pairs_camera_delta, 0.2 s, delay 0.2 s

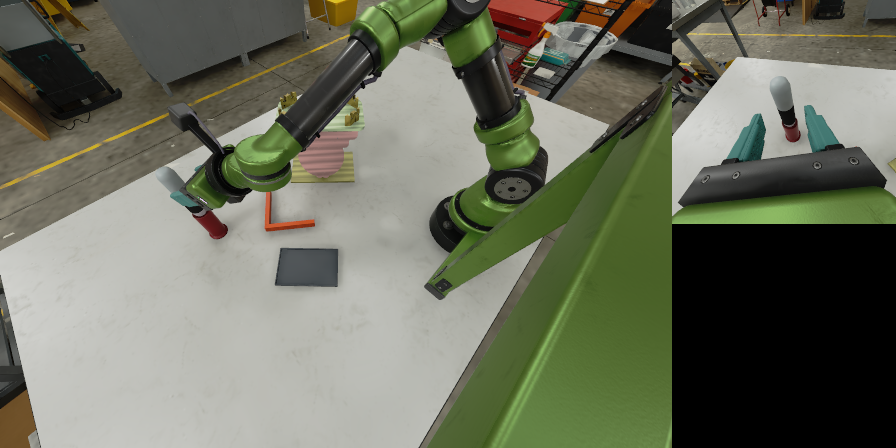R -263 -72 413, -80 2 60, 34 -81 48, 56. Camera 1291, 0 -51 -86

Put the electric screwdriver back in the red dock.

position x=+1 y=-2 z=-3 rotation rx=+0.0 ry=+0.0 rz=+0.1
